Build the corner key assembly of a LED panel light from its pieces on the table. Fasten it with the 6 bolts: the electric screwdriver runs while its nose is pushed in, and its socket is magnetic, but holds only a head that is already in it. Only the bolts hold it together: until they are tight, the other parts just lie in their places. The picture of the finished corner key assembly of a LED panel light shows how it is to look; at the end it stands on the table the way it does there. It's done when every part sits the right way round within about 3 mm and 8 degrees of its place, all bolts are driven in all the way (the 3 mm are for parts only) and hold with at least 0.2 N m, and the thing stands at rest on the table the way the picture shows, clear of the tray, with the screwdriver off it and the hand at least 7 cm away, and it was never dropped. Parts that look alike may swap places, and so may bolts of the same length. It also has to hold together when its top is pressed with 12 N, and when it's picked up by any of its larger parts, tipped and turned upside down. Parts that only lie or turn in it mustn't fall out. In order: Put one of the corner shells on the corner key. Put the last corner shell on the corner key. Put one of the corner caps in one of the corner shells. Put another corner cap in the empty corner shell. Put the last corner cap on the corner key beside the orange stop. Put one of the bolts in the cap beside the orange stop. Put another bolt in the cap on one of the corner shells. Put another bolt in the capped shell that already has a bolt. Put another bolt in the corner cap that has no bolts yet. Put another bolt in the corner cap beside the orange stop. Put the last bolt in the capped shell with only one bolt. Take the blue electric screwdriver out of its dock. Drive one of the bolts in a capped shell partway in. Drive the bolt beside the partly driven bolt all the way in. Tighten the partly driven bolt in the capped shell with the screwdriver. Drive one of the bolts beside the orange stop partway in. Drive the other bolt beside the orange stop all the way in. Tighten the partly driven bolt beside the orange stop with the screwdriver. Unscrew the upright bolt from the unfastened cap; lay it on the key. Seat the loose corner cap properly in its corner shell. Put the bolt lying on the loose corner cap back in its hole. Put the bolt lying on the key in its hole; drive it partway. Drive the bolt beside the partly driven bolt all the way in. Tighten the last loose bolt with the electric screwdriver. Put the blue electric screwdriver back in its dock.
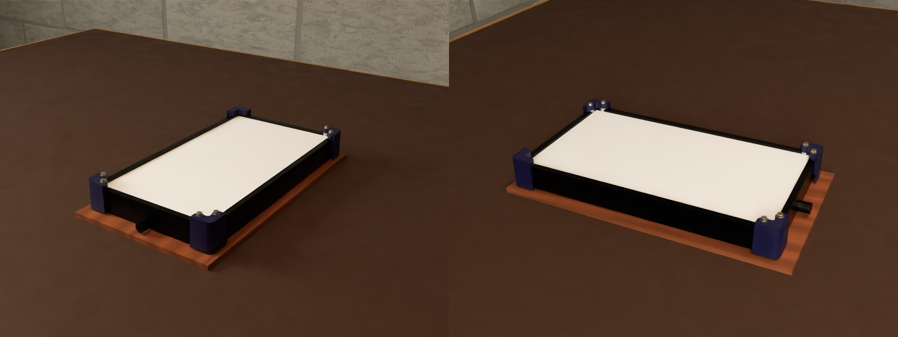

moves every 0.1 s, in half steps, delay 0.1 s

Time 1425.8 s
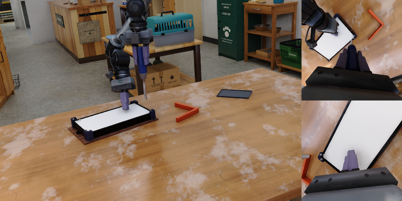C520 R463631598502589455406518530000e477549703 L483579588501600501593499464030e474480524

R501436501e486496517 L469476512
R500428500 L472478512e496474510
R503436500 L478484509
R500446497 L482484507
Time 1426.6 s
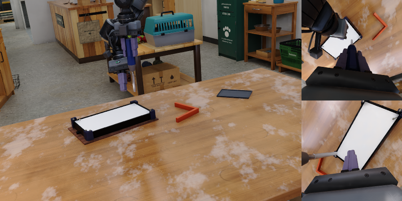C520 R463611598502589455406517531000e473546706 L474573592501600501593499464030e473473527

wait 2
B501499501
B505494510
B513484526
B522473543
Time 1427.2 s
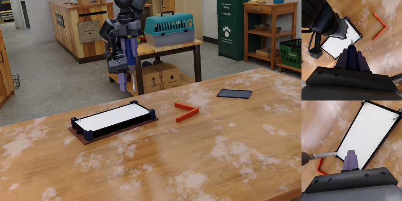C520 R463611597503589455406518528000e467546706 L474573591502600501594499466030e473473527

B529465555
B532462562
B532462562
B529466556
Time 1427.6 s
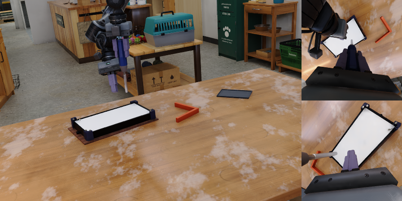C520 R451611595510589456402517512000e436546702 L463573591501600501598499483030e474473527

B523473544
B514483528
B505494511
hold
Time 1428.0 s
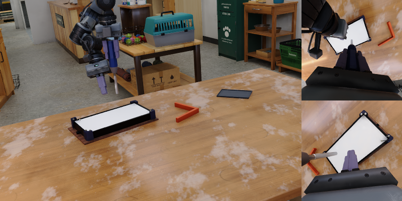C520 R443611592515589457402517500000e420546698 L456572589501600501600499494030e475473527

hold
hold
hold
R500500500
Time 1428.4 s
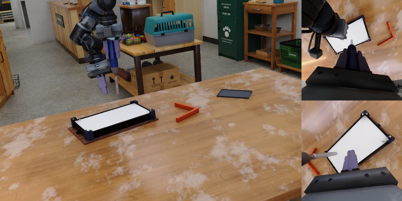C520 R444611592516589457402517501000e421546698 L457573589501600501600499494030e475473527

hold
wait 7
R499500499500502500514 L500498497
R493502496500508503500 L503496491
R486504495502514504500 L505496483
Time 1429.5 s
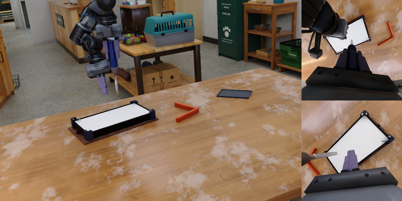C520 R444611592515589457402517502000e421546698 L457572589501600501600499494030e476473526

R479506491503522506500 L505494472497500500500
R470506488503530506500 L506494462496500499500
R466506487504534504500 L509492456496500499500
R464508488506536506500 L510492452
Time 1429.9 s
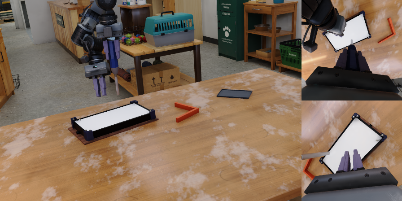C520 R439613589503590457403513521014e423547697 L458572582502600499600498494030e481471522

R464508488507536504500 L510492446497498500500
R464508488507534501500 L512492445496498499500
R463508489508534500500 L512494445
R464506488507536498500 L513494443497500500500
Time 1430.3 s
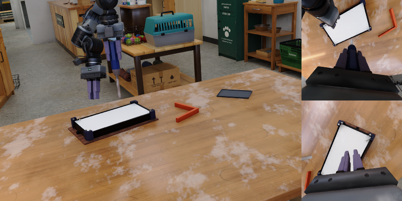C520 R431614586491592463412510547014e425549692 L461570570502600497600498495030e490469515

R470506488508536497500 L514492439497498500500
R469506489510534496500e526516461 L514492439499498499500
R467506491511534494500 L514494439
R469506492513534493500 L516494440499500499500e553490476
